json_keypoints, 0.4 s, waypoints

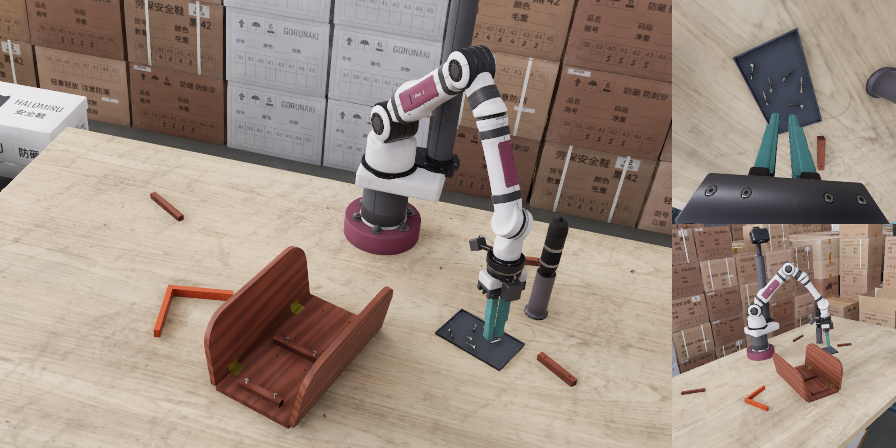R 299 280 48, 7 5 -100, -63 78 -1, 13. Camera 1606 227 1195, -79 -16 -59, -25 97 7
{"arm": {"points": [290.6, 274.4, 167.1, 309.5, 267.4, 47.7, 288.7, 293.2, 47.5]}}

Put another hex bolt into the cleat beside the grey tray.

{"arm": {"points": [273.9, 193.8, 166.2, 295.2, 187.0, 47.2, 278.4, 215.5, 47.1]}}
